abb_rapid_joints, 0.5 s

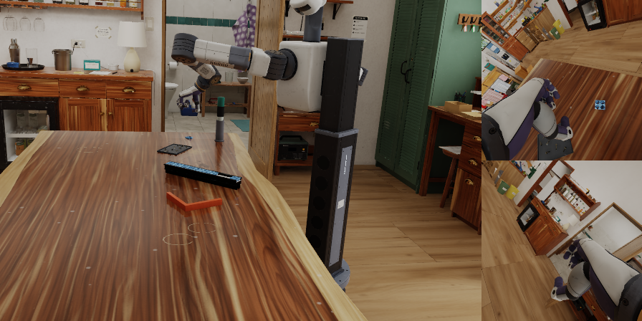R joints 25 74 -13 125 36 -61 42, 561 -381 303, 47 -14 -87, 88 4 47, 26, tips 16 19 106, 17 76 107, 6 44 74, -10 40 66, -21 39 60. L joints 104 49 -121 120 44 -73 108, 546 229 146, 9 0 -100, -92 -39 -8, 26, tips 17 -18 106, 16 -76 107, 6 -43 74, -10 -40 66, -21 -39 59. Torso joints 667. Base. Camera -1135 1754 574, 63 -72 -28, -74 -67 5
T_ROB_R: MoveAbsJ [24.6,74.1,-13.4,125.3,36.4,-61.1,41.6], vmax, fine, tool0;
T_ROB_R: g_MoveTo 26.2;
T_ROB_R: Set_thumb [16.3,18.5,106.4];
T_ROB_R: Set_index [16.7,75.8,107.5];
T_ROB_R: Set_middle [6.4,43.7,73.8];
T_ROB_R: Set_ring [-9.9,40.1,65.8];
T_ROB_R: Set_little [-21.1,39.0,59.8];
T_ROB_L: MoveAbsJ [104.0,48.8,-121.5,119.8,43.6,-73.1,108.1], vmax, fine, tool0;
T_ROB_L: g_MoveTo 26.4;
T_ROB_L: Set_thumb [16.7,-18.2,106.5];
T_ROB_L: Set_index [16.2,-75.8,107.5];
T_ROB_L: Set_middle [6.0,-43.4,73.8];
T_ROB_L: Set_ring [-10.3,-40.4,66.0];
T_ROB_L: Set_little [-20.9,-39.1,59.1];
Set_torso [666.9];
Set_base [0.0,0.0,0.0];

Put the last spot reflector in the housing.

T_ROB_R: g_MoveTo 26.4;
T_ROB_R: Set_thumb [16.4,19.1,106.4];
T_ROB_R: Set_middle [6.4,43.9,73.2];
T_ROB_R: Set_ring [-9.9,41.0,65.8];
T_ROB_R: Set_little [-21.0,39.0,59.8];
T_ROB_L: MoveAbsJ [104.6,52.9,-124.8,117.8,40.9,-54.1,88.7], vmax, fine, tool0;
T_ROB_L: g_MoveTo 26.6;
T_ROB_L: Set_thumb [16.6,-18.1,106.6];
T_ROB_L: Set_index [15.8,-76.0,107.2];
T_ROB_L: Set_middle [6.0,-43.4,73.9];
T_ROB_L: Set_ring [-10.3,-40.4,65.3];
T_ROB_L: Set_little [-20.8,-39.1,59.1];
Set_base [0.1,-0.1,0.0];
